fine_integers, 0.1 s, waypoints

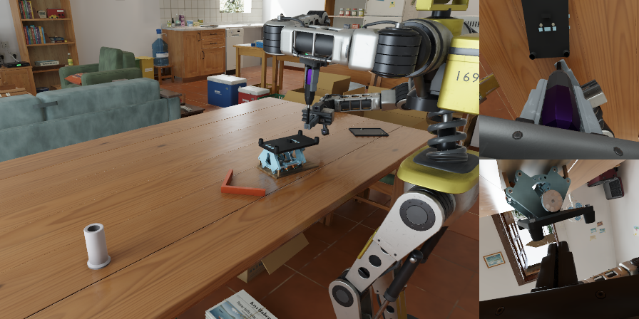R 423 -63 126, -22 96 -15, -98 -22 1, 2. L 421 -53 266, 0 1 -100, 86 -51 0, 32. Base. Camera -271 1029 520, 63 -67 -38, -73 -69 1
42282,-6268,12552,-14915,12030,12917,193,42065,-5271,26579,-27223,-15608,-109,3196,0,0,0

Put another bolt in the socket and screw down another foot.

42280,-6220,12862,-14854,11923,12983,4,42059,-5276,26816,-27291,-15634,-202,2196,-2,12,1
